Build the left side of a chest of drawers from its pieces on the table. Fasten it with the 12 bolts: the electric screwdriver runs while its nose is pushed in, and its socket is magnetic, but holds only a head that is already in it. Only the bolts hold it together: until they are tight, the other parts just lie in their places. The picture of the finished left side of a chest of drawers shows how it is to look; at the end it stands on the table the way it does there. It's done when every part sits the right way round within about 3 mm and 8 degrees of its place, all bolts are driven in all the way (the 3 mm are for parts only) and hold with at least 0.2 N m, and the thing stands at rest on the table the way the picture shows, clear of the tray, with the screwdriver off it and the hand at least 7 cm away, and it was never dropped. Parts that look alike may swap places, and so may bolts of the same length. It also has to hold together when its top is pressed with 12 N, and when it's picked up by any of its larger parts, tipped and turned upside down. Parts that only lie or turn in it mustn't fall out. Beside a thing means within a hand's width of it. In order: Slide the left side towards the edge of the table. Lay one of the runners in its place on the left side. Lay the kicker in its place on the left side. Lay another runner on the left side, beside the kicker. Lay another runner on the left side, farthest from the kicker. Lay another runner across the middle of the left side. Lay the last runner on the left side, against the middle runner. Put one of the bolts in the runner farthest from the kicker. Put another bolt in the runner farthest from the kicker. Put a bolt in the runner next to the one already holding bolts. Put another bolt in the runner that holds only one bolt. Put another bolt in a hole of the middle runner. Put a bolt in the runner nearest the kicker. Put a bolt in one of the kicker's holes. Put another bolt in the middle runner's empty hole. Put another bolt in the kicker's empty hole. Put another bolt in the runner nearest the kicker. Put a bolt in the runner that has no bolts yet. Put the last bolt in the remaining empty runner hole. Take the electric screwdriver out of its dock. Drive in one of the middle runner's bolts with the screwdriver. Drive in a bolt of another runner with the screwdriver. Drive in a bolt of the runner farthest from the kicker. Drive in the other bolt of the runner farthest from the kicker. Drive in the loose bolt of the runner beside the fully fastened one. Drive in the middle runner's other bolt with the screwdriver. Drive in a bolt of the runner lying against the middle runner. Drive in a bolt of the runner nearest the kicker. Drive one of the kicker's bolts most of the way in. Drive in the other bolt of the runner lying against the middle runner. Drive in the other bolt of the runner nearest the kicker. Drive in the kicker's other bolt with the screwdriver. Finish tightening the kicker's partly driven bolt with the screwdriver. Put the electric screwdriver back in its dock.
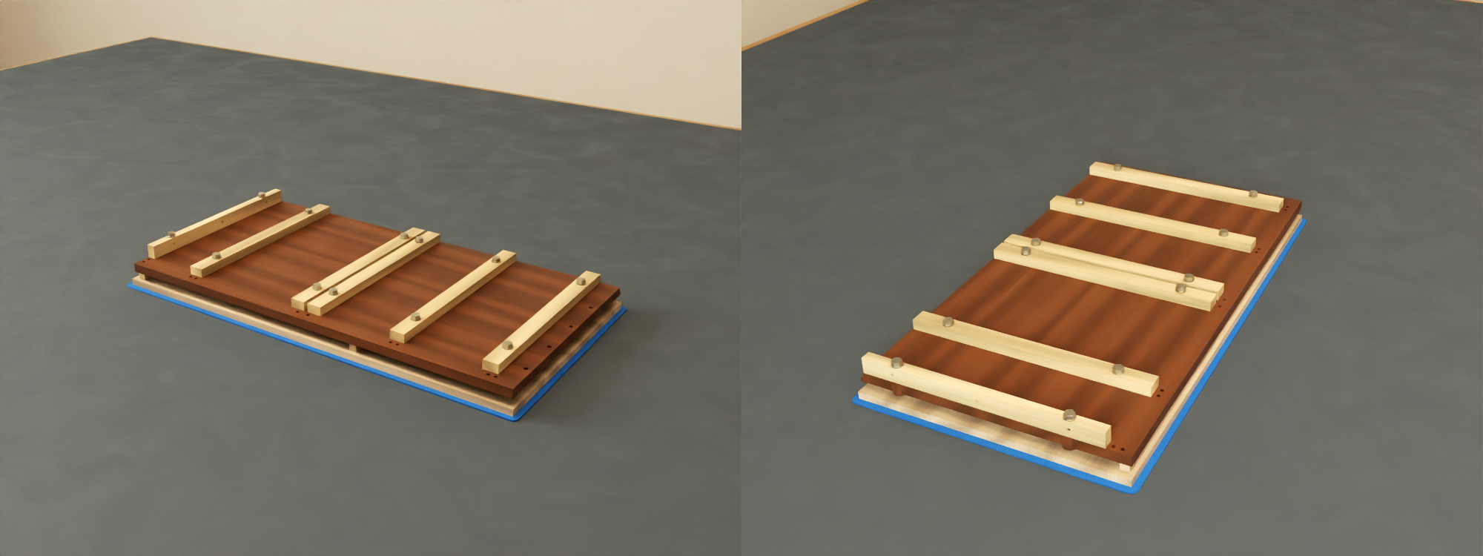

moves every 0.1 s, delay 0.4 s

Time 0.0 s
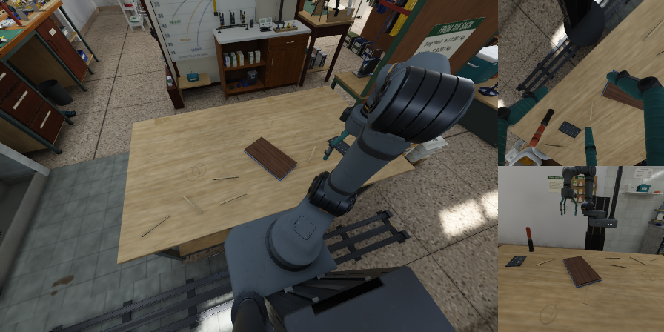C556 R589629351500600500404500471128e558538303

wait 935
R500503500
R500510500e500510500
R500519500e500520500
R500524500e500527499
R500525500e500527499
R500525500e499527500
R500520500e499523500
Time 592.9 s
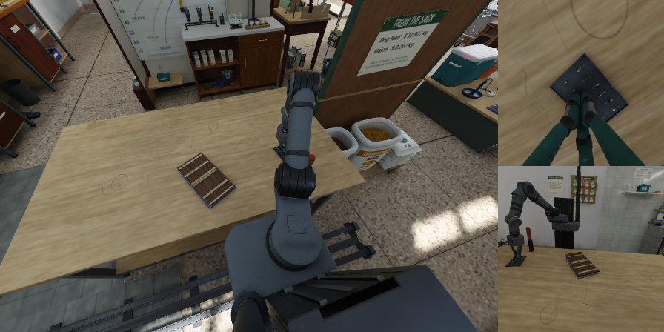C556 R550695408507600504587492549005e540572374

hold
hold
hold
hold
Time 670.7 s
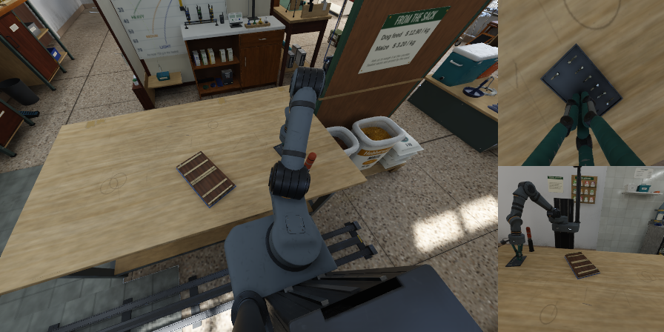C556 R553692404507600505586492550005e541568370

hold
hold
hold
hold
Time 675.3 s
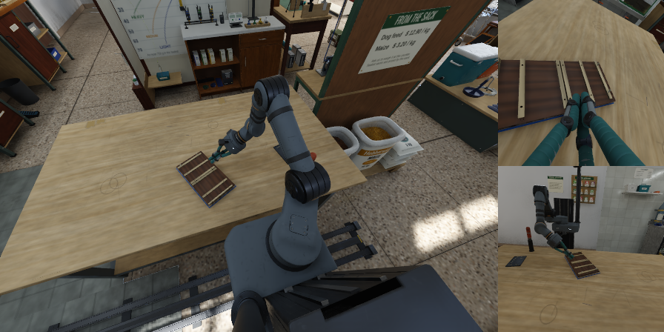C556 R445675379420559486440422518004e514578369

R471513495505499511500
R482516497
R493513500
R498507500
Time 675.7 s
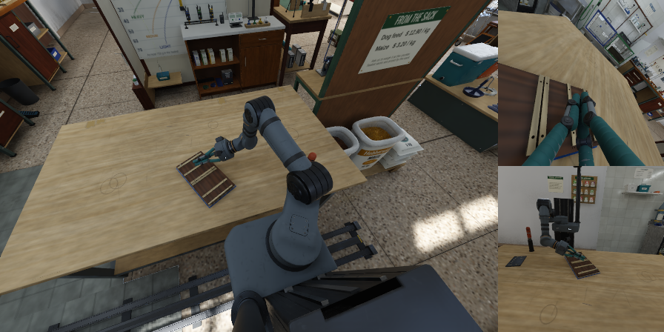C556 R426677375407533483467406497004e505598371

hold
hold
hold
hold
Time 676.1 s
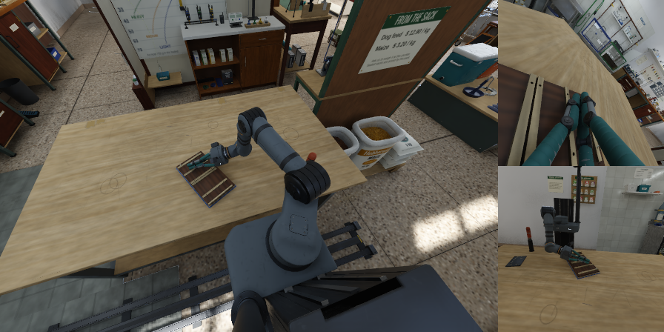C556 R421682375406529483471404495004e501605371

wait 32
R499500499
R498501496
R495501493
R494502491
R493503491
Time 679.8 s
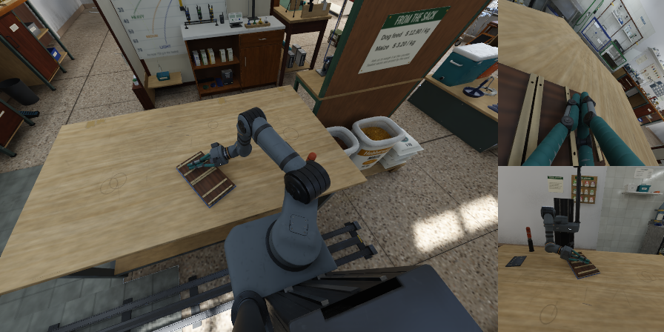C556 R420682374406530483471404495004e501605371

R493503490
R494504492
R496505495
R498504498
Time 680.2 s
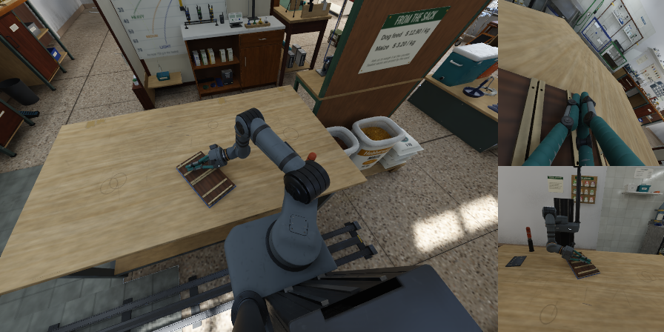C556 R418683371406530483471404495004e498605369

hold
hold
hold
hold
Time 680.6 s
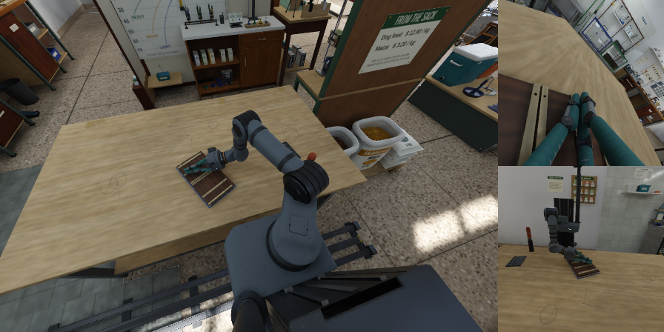C556 R416685369406530483471404495004e496606368

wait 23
R500502500
R500505500
R500505500
hold
hold
hold
